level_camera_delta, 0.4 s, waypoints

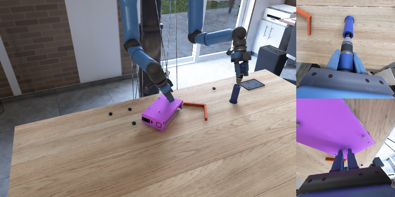R 125 698 1018, 43 89 17, -39 0 92, 16. L 521 595 1108, 11 87 -49, 97 0 23, 38. Base. Camera 1547, 0 56 83, 100 0 0

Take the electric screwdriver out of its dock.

R500500500 L501432500500500500462 B500500500
